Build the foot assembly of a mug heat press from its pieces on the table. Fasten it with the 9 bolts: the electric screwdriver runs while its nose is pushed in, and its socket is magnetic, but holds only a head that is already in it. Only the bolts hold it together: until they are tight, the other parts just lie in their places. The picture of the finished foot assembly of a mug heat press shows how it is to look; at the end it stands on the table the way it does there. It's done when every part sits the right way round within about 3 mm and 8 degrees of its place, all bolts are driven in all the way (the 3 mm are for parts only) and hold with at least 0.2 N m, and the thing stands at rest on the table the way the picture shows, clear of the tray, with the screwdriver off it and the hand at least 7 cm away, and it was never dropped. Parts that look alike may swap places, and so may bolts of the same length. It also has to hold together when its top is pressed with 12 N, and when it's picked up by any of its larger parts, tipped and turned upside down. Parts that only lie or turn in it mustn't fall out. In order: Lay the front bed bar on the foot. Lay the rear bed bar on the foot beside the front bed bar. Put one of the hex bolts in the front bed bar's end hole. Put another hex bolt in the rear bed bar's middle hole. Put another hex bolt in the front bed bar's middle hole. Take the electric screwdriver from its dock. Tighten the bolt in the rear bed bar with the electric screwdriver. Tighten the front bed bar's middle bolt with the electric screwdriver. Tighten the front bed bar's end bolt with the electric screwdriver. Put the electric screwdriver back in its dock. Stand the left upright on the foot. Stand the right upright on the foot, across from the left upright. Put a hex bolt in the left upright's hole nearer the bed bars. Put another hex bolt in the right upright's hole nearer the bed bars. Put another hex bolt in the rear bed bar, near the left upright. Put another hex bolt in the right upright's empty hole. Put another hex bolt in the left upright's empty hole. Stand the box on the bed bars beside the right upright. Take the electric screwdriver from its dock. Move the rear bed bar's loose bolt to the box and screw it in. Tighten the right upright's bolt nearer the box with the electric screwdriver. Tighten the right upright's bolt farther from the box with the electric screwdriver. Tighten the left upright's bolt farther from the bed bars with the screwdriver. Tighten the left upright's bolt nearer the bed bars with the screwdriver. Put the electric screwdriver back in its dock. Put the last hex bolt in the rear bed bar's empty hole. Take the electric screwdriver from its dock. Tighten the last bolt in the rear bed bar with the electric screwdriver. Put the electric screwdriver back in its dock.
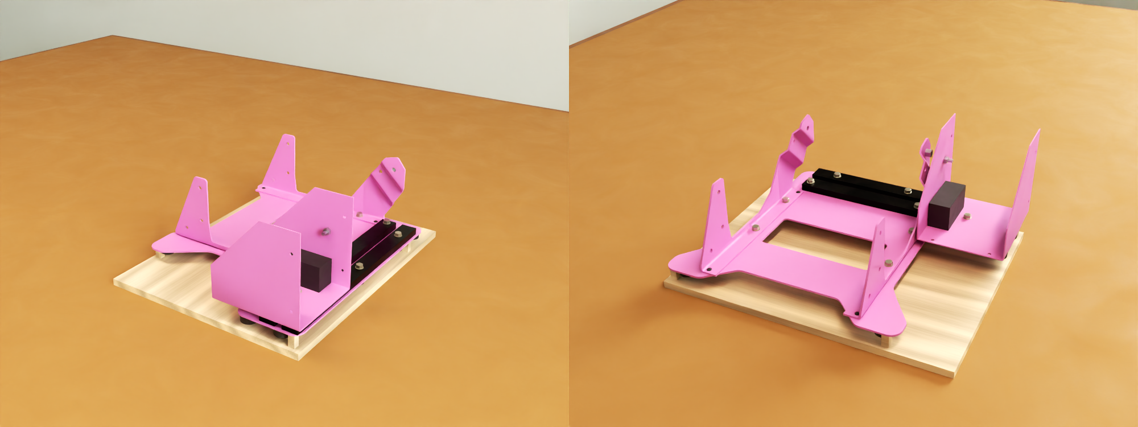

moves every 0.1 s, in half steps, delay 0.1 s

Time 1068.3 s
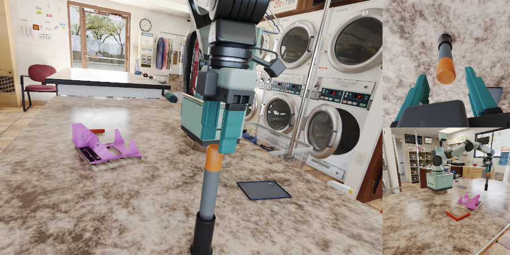C517 R517533341500600500459500591054e510458420

hold
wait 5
R500502500
R500514500
R500528500
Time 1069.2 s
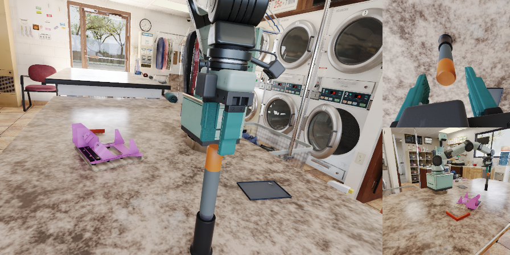C517 R517533340500600500459500591054e509458420

R500538500
R500546500e490520494
R500550500
R500550498
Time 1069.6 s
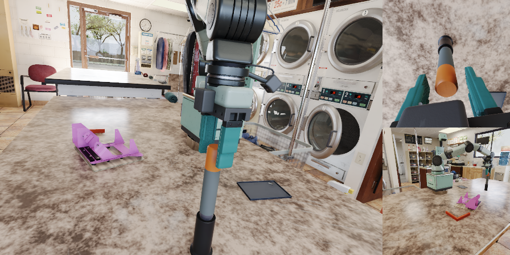C517 R517540340500600500459500591054e509461419

R500544500
R500538500
R498526500
R500516500
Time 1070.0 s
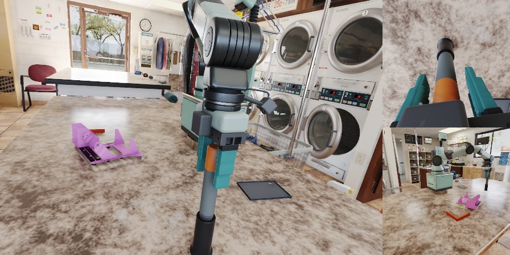C517 R517550340500600500459500591054e508465417

hold
hold
R500500500500500500460
R500500500500500500460
R500500500500500500460
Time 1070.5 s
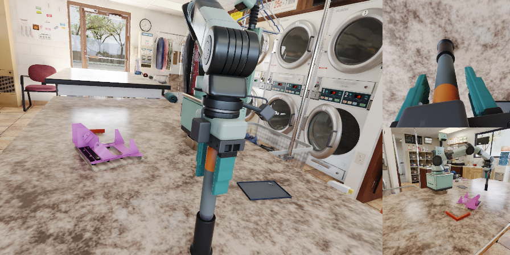C517 R517552340500600500459500591054e508466417

hold
R500500500500500500461
hold
hold
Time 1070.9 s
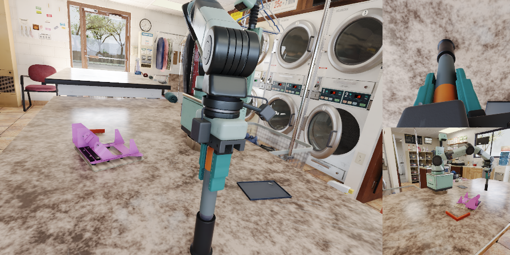C517 R517552340500600499459501591030e508466417

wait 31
R500496502
R500482502
R500462502
R500444500
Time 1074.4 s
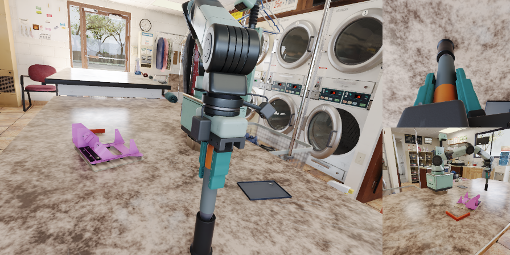C517 R517550341500600500459500591030e508465417

R499434496
R498432499
R496434499
R496438501
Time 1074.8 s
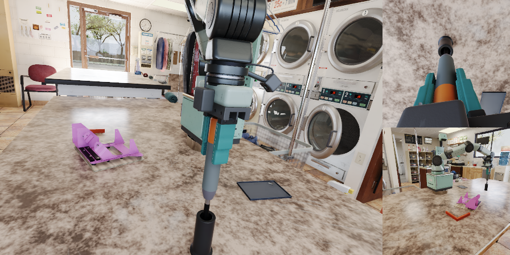C517 R517537340500600500459500591030e509460419

R496440499
R486450501
R467462508
R437480520
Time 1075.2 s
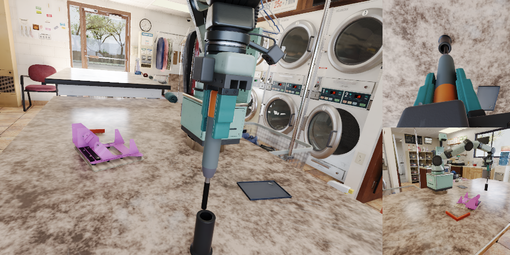C517 R514526341500600500459500591030e509456421

R414496528e443480529
R398502536500498500500
R401504540
R404506543
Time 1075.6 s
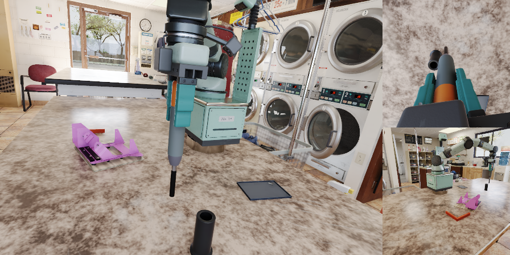C517 R497526347500600500458500591030e499452426

R400508546
R404508551500498500500
R405508555
R411508557
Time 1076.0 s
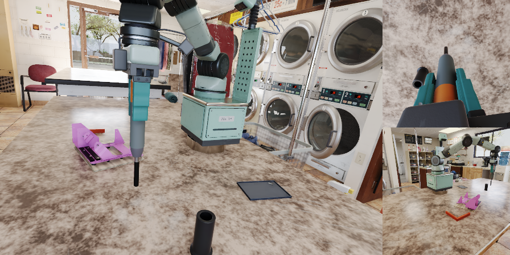C517 R476527357500600499457501590030e488449434

R416508560500498502500
R418506566e455484551
R419506570502498500500
R420506574
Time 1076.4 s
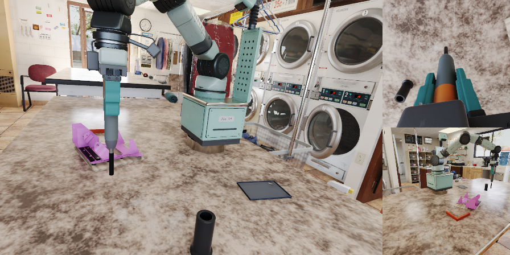C517 R458530370499600499456500590030e479445444

R426506574500498500500
R426508583
R429510588
R436510588500498500500
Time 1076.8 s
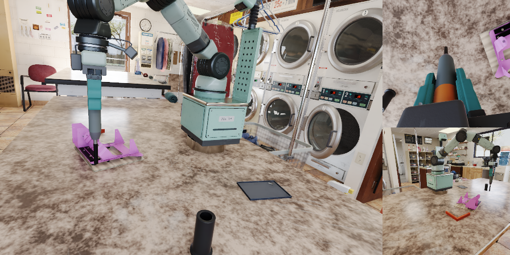C517 R443531386500600499455500590030e472442455

R440508589
R445506594502498500500
R450506597502498501500e481484563
R456506596
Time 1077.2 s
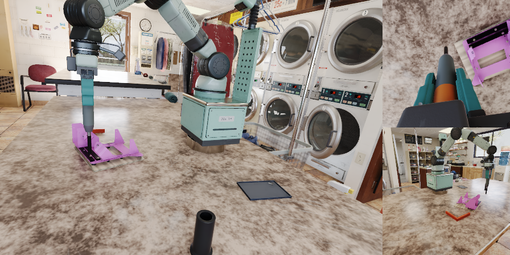C517 R431534405500600500454500589030e467438467

R464506587500498500500
R475512564
R482516542
R490512519
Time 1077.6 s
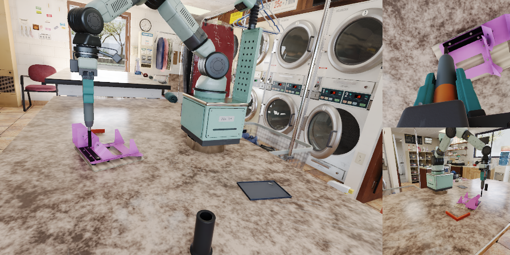C517 R424536421499600500453500588030e464435478

hold
hold
hold
R500498500
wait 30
R500502500
R500512500
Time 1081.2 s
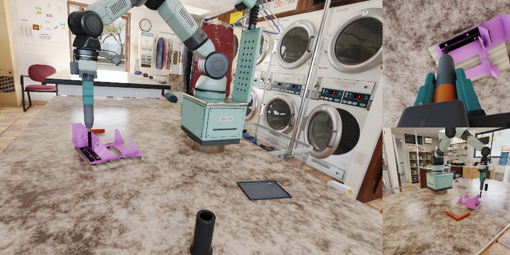C517 R423537422499600500453500588030e463436479

R502522500
R502526500
R500524500
R500518500
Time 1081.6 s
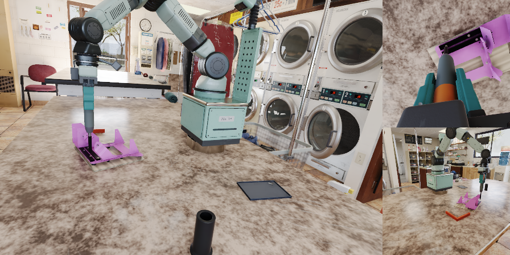C517 R423542422499600500453500588030e462438478

R500512500
R498508500
R498506500
R498504500
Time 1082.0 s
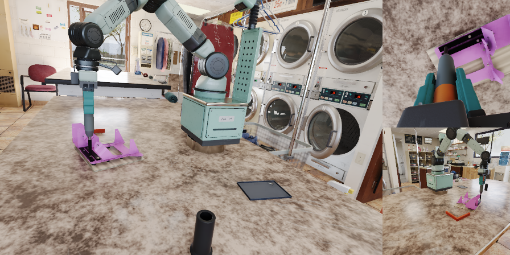C517 R423545422499600500453500588030e461439477

R500502500
hold
R500502500
hold
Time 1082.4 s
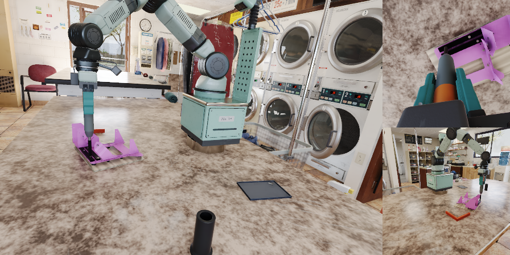C517 R423545422499600500453500588030e461439477

hold
hold
hold
hold
hold
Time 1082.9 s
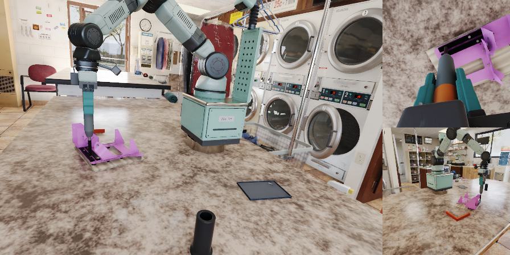C517 R423545422499600500453500588030e461439477

R500496502
R500488502
R500478500
R500472498
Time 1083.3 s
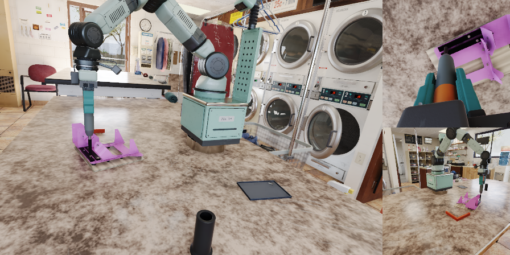C517 R423544422499600500453500588030e461439478

R500466498
R500468500
R500478498
hold
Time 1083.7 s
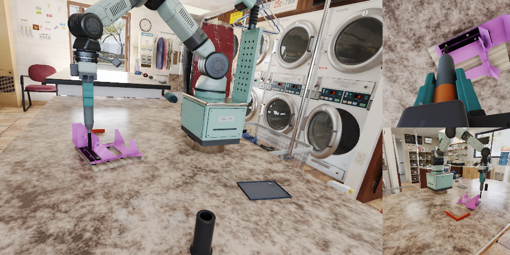C517 R423538422499600500453500588030e463436479

hold
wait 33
R500500500
R500508502
R502516501
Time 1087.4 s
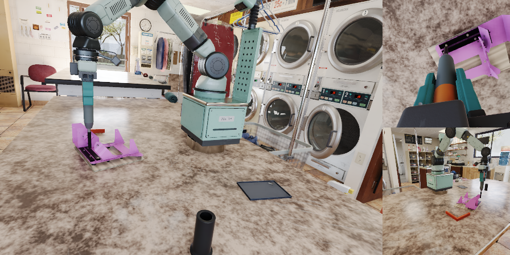C517 R423538422499600500453500588030e463436479

R502520501
R502520501
R501518504
R500516502
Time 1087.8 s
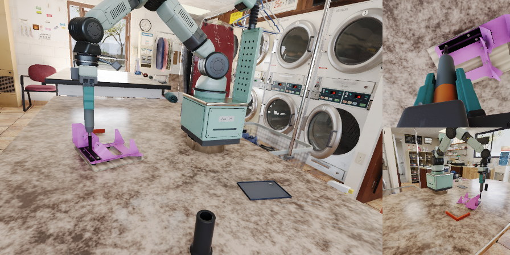C517 R423542422499600500453500588030e462437478

R498512500
R500510500
R498506500
R498504500
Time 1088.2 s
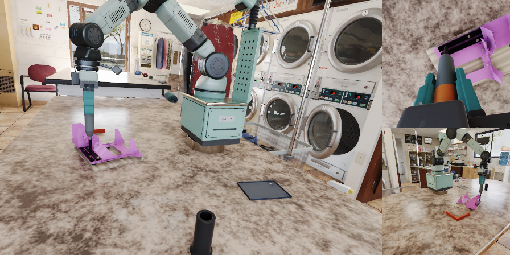C517 R423545423499600500453500588030e462439477

R498504500
hold
hold
hold
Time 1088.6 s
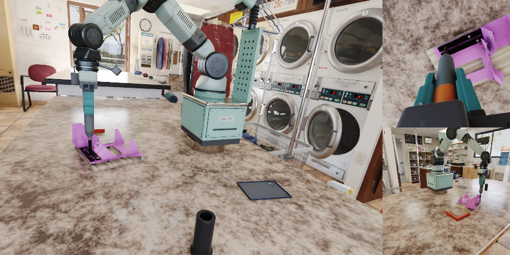C517 R423545423500600500453500588030e461439477

hold
hold
hold
hold
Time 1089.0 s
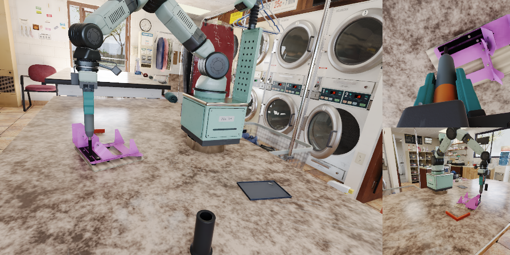C517 R423545423500600500453500588030e461439477

R500504502
hold
R500500502
R500494502
